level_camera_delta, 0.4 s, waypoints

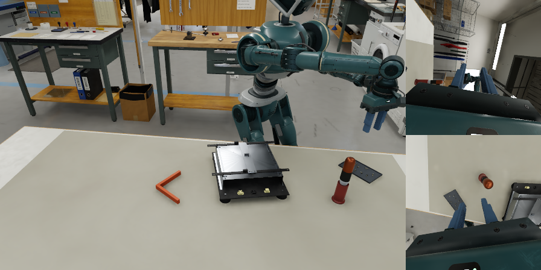R 564 510 850, 0 100 -1, -94 0 -33, 36. L 848 529 1262, 11 -26 -96, -3 -97 26, 33. Base. Camera 822, -1 53 85, 100 2 0

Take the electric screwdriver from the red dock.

R447583475501536500518 L500500500500500500500
